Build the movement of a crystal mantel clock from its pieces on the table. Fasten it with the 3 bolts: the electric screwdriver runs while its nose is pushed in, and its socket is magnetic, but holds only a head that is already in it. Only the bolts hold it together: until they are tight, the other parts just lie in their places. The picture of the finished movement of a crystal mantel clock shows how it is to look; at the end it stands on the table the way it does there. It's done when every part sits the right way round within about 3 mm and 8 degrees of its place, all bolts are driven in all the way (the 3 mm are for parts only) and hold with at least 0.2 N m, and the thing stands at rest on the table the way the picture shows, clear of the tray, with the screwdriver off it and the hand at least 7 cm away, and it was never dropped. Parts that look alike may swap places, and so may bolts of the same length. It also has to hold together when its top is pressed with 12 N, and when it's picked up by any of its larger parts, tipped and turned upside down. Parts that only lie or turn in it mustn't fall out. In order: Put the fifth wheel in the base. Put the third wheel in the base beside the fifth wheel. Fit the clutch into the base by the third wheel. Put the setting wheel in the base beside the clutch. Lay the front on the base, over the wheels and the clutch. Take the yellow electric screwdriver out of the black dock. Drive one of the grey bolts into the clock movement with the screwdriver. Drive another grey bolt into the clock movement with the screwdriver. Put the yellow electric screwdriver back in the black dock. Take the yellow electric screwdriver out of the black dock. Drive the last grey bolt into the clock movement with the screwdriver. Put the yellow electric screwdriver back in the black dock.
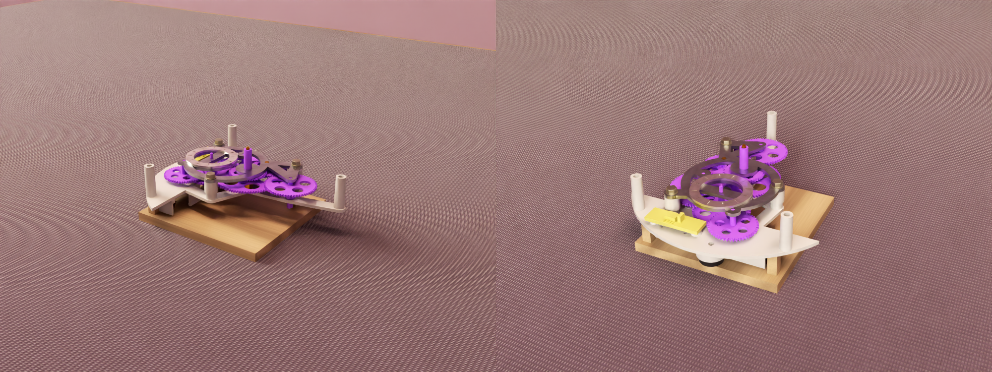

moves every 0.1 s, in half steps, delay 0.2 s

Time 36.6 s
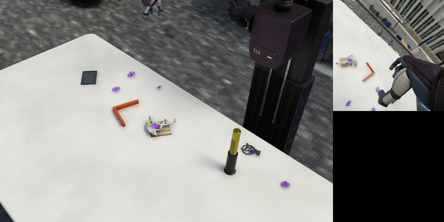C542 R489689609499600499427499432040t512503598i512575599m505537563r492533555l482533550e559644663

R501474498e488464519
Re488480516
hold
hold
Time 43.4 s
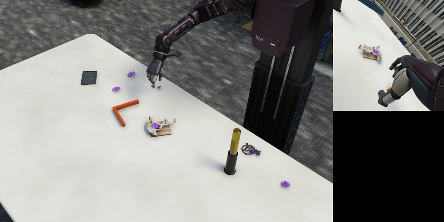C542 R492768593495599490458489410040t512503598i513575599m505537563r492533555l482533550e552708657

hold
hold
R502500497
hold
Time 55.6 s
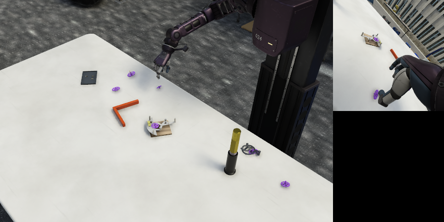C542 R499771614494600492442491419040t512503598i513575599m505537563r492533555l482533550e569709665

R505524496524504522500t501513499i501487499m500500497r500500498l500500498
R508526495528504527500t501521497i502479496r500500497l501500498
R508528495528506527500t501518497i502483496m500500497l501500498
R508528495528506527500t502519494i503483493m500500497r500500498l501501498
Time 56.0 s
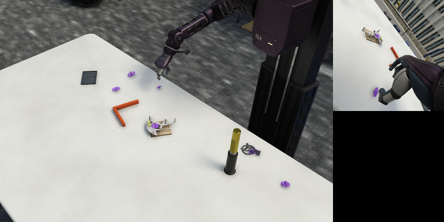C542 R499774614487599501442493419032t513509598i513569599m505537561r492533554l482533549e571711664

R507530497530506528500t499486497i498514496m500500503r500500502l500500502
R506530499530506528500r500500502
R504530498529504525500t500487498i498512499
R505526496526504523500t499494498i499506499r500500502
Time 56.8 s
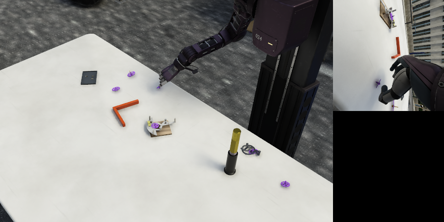C542 R501784614457583536437501422029t513511591i513568592m505537562r492533555l482533550e590731647

hold
hold
hold
hold
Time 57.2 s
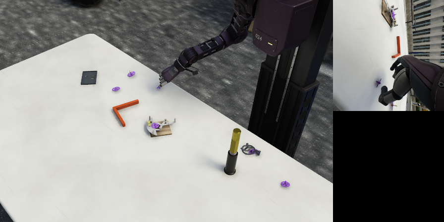C542 R501784615456582538437502423030t513510591i513569592m505537562r492533555l482533550e590731646

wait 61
Ri500500501
Rt501498505i499504506
Rt501492511i499511512
Rt501485512i500517511
Rt498483507i501514505
Rt500488503
Rt500494500i501502499
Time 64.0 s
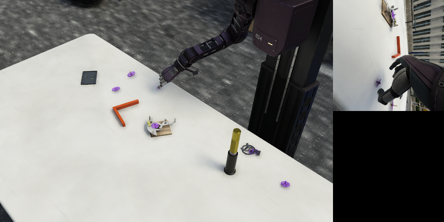C542 R501784615456582538437502423044t514502601i512581603m505537562r492533555l482533550e590731646

Rt500498500
Rt499499500
hold
hold
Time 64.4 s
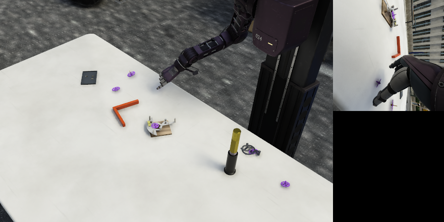C542 R501784615456582538437502423059t513490603i513585605m505537562r492533555l482533550e590731646

hold
Rt500509501i499495500
hold
Rt500508501i500496500
Rt500506500i500501499
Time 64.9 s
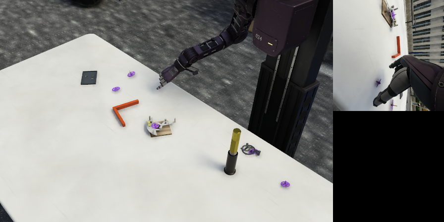C542 R501784615456582538437502423057t513491604i513584605m505537562r492533555l482533550e590731646

Rt500506500i500503498
Ri500506498
Rt500505500i500508498
Rt500505500
hold
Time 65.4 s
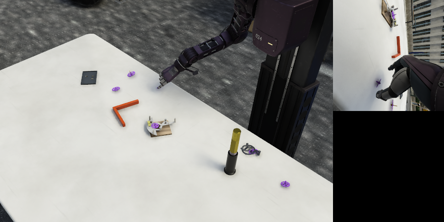C542 R501784615456582538437502423042t513503604i513578607m505537562r492533555l482533550e590731646

Rt500504500
Rt500504500
hold
Rt500503500
hold
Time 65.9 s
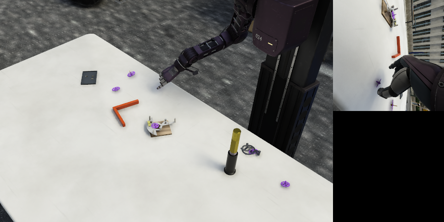C542 R501784615456582538437502423038t513509604i513583606m505537562r492533555l482533550e590731646

Rt500502500
Rt500502500
Rt500502500
Rt500502500
hold
Rt500505500i500492502m500500499r500501499
Rt502519496i501477502m500500497r500500498l500500498
Rt503532489i502462498r500500497
Rt503532487i503463493m500500497l501500498
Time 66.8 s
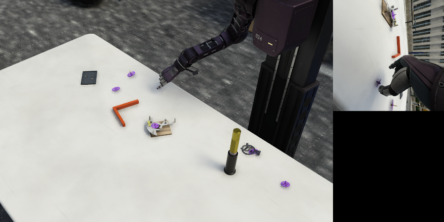C542 R501784615456582538437502423032t513515604i513582606m505537562r492533555l482533550e590731646

Rt503528487i505465482m500500497r500500498l501501498
Rt502523490i504476483r500500498
Ri504477484m500500497r500500498l500500498
Rt503521489i504477486r500500498l500500498
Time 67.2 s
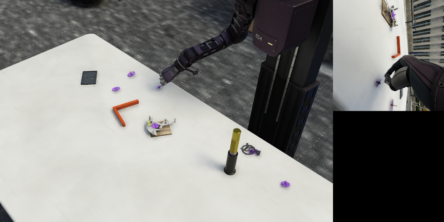C542 R501784615456582538437502423000t515543596i514548604m505537558r492533552l483533547e590731646

Rt503519488i504474485m500500498r500500498
Ri505473484m500500498r500500498l500500498
Rm500500498r500501498l500501498
Rm500500498
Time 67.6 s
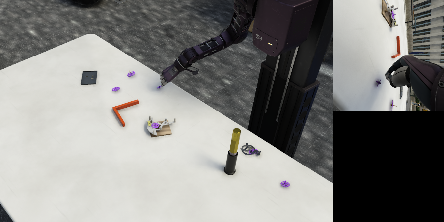C542 R501784615456582538437502423000t514548598i514551604m505537555r492533549l482534545e590731646

Ri505472484m500501498
Rr499501499l500501499
hold
Ri505472483
Rr500501499
hold
hold
Rr500501500
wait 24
R499506497
R498516499500502500500
R497522498500504500500
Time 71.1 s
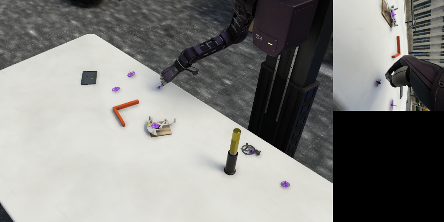C542 R501784615456582538437502423000t514548598i514551604m505538553r492536547l482535542e590731646

R497524498500504500500
R497524498
R496526502500502500500
R492520505
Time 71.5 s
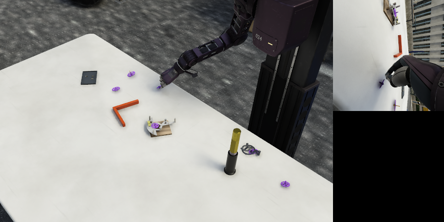C542 R500788615457582538435502424000t514548598i514551604m505538553r492536547l482535542e590733643

R489514507
R488506509
R488502509
R490496505
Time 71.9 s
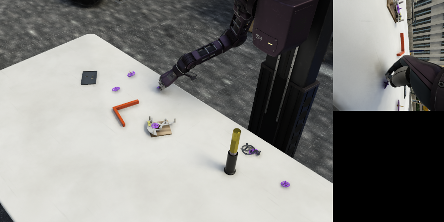C542 R499792616457582539434502425000t514548598i514551604m505538553r492536547l482535542e589734642

R491492504
R493490503
R496490502
R496492502
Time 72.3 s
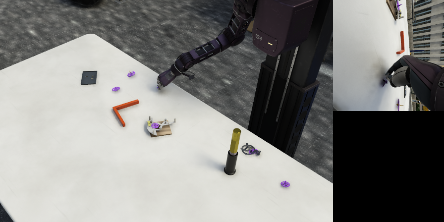C542 R496792617457582539434502424000t514548598i514551604m505538553r492536547l482535542e587733643

R495492504
R492492505
R492494505
R492494505
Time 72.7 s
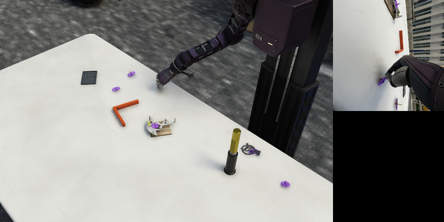C542 R495790618457582539434502424000t514548598i514551604m505538553r492536547l482535542e586732645

R492496505
R491496506
R491496506
R492490505
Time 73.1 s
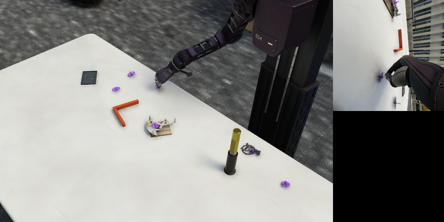C542 R494789620457582539434502425000t514548598i514551604m505538553r492536547l482535542e584731646

R497480501
R498468499494500494500
R498460499486498489500
R497462501477498481500
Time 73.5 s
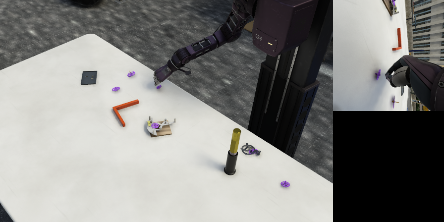C542 R492787621457582539434502424000t514548598i514551604m505538553r492536547l482535542e583730647

R496466502473496476500
R498468503469496474500
R498468503469496474500e449428551
R500468504469496474500
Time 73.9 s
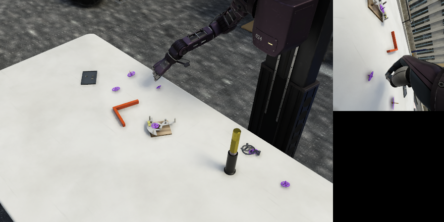C542 R492780621467590527436499424000t514548598i514551604m505538553r492536547l482535542e577721657

R498468503469496474500
R499472502471498475500
R497474501474498477500
R499482497483498485500
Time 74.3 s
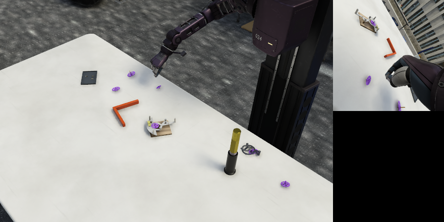C542 R492774621483598506437494422000t514548598i514551604m505538553r492536547l482535542e567707666

hold
R502498497497500498500
hold
hold
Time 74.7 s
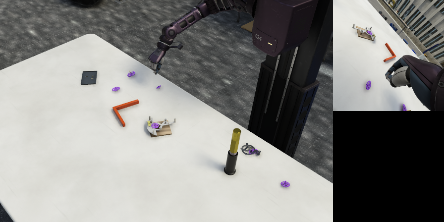C542 R492771621493600494437491423000t514548598i514551604m505538553r492536547l482535542e563703667

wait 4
Rt502515490i504477488
Rt501505498i502486495m500500501
Rt499483507i499510503m500500502r500500501l500500501
Rt496454508i499528502m500500505r500498505l500500502
Rt497450506i499535499m500499505r500498507l501498506
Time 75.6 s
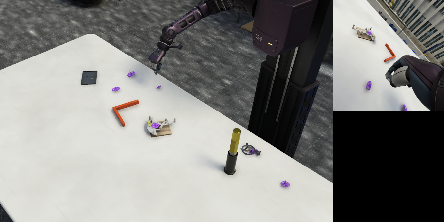C542 R492771621494600493437491423000t514547598i514552605m505538553r492536547l482535542e563703667

Rt501463500i500527497m500499507r500499504l501498506
Rt501477496i500514497m500499506
Rt501488497r500500502l500499502
hold
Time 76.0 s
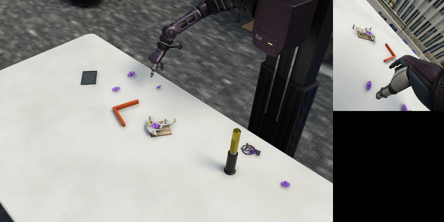C542 R492771621494600493437491423050t512499606i513586605m505537560r492534553l482533548e563703667

Rl500500501
Rr500500501
hold
Rt500507500i500492501
Rt500513497i500489497
Rt500516490i500488494
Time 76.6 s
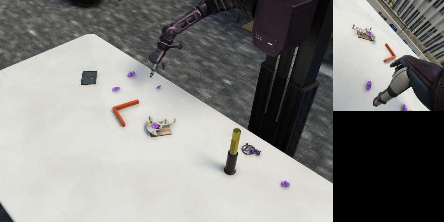C542 R492771621494600493437491423061t513490603i513589604m505537563r492534555l482533550e563703667

Rt500514488i500488487
Rt500511490i500489490
Rt501511495i501490493
Rt501509498i501491498
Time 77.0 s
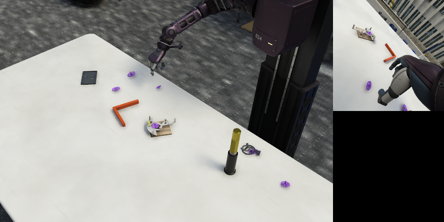C542 R492771621494600493437491423036t513507596i513573598m505537563r492534555l482533550e563703667

Rt502513499i502488499
Rt501509500i501488500
Ri501490500
Rt500503500i500495500
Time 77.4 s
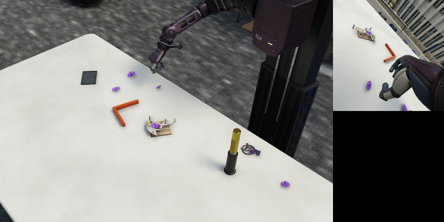C542 R492771621494600493437491423017t514519591i514560591m505537563r492534555l482533550e563703667

Rt500504500i500497500
Rt500498498i501495498m500500499
Rt501507495i503488494m500500497r500500498l500500498
Rt502514491i504483489
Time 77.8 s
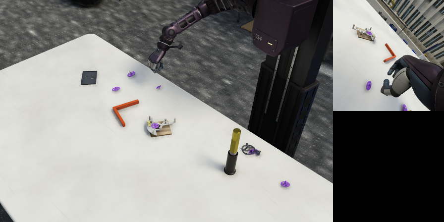C542 R492771621494600493437491423005t514526591i515551592m505537563r492534555l482533550e563703667

Rt502516492i502486490m500500497r500500498l501500498
Rt500497504i498509505m500500502r500500502l500500501
Rt499497504r500500502
Ri498508504
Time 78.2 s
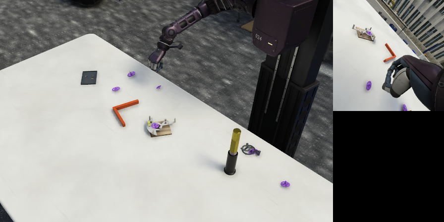C542 R492771621494600493437491423000t515532587i517541587m505537560r492534553l482533548e563703667

hold
Rt500499500
hold
hold
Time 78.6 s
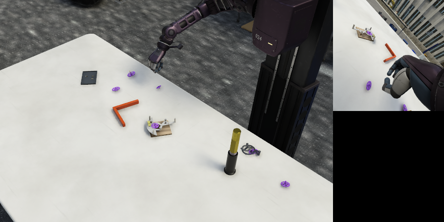C542 R492771621494600493437491423002t514529590i515550592m505537562r492534555l482533550e563703667

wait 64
Rt500499502i499502503
Rt500492508i498512510
Rt500478514i497526513
Rt500469512i497531509
Rt499471506i500526502
Rt498480499i501515498
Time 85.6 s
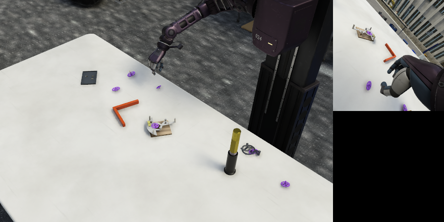C542 R492771621494600493437491423025t515515602i512568604m505537562r492534555l482533550e563703667

hold
hold
hold
Rt500499500
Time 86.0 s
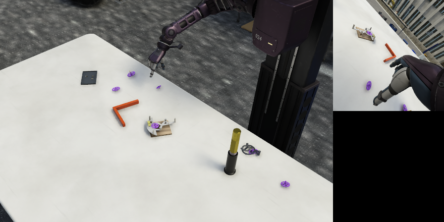C542 R492771621494600493437491423060t513491603i513589604m505537562r492534555l482533550e563703667

hold
hold
Rt500509502i500489502
Rt500505501
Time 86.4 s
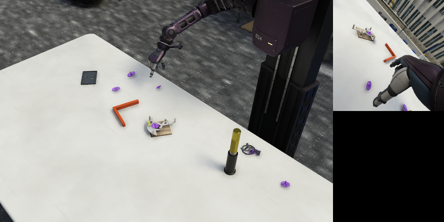C542 R492771621494600493437491423061t513489603i513589603m505537562r492534555l482533550e563703667

Rt500504501i500491501
Rt500505500i500494500
Ri500495500
Ri500495500
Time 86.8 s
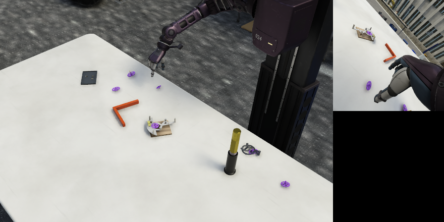C542 R492771621494600493437491423050t513495605i513578605m505537562r492534555l482533550e563703667

Rt500504500i500494500
Rt500504500i500495500
Rt500504500i500495500
Rt500504500i500495500
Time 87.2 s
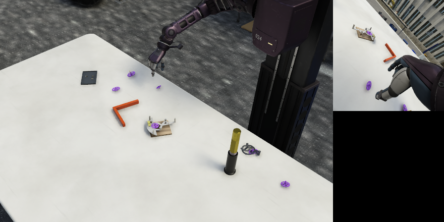C542 R492771621494600493437491423041t513501605i513571605m505537562r492534555l482533550e563703667

Rt500503500i500495500
Rt500503500i500495500
Rt500503500i500495500
Rt500504500i500495500
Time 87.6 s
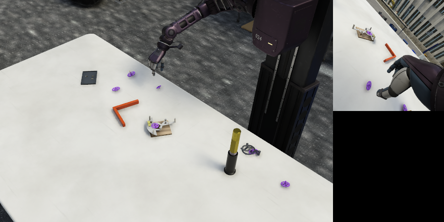C542 R492771621494600493437491423033t513506605i513565605m505537562r492534555l482533550e563703667

Rt500504500i500495500
Rt500504500i500495500
Rt500504500i500495500
Rt500505500i500495500
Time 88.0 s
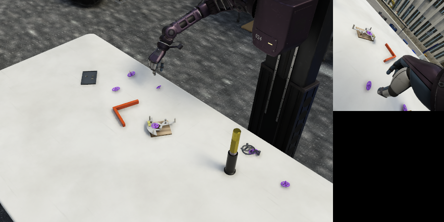C542 R492771621494600493437491423026t513510605i513560605m505537562r492534555l482533550e563703667

Rt500505500i500495500
Rt500505500i500495500
Rt499505500i500495500
Rt500506500i501495500
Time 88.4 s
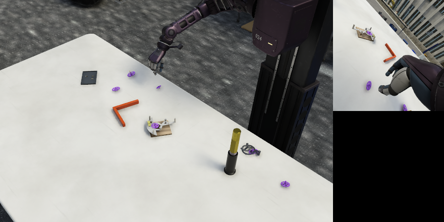C542 R492771621494600493437491423018t513515605i513554605m505537562r492534555l482533550e563703667

Rt500506500i501495500
Rt500506500i500497500
Rt500506500
Rt500506500
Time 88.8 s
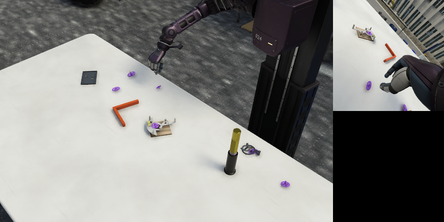C542 R492771621494600493437491423008t513521605i514548606m505537562r492534555l482533550e563703667

Rt500506500
Rt500506500
Rt500506498i501495498
Rt500503500i500499500
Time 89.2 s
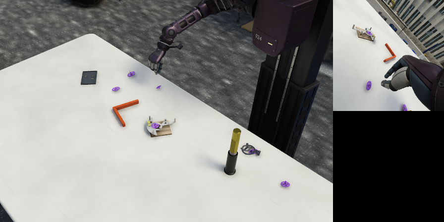C542 R492771621494600493437491423001t513528605i513547606m505537562r492534555l482533550e563703667

Ri500501500
hold
hold
hold
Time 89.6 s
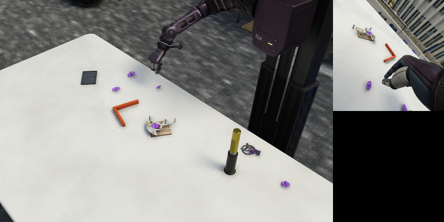C542 R492771621494600493437491423000t513532605i514546605m505537562r492534555l482533550e563703667

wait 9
R503504495506500506500
R512512491516496517500
R517520487524494526500
R519524484526492530500
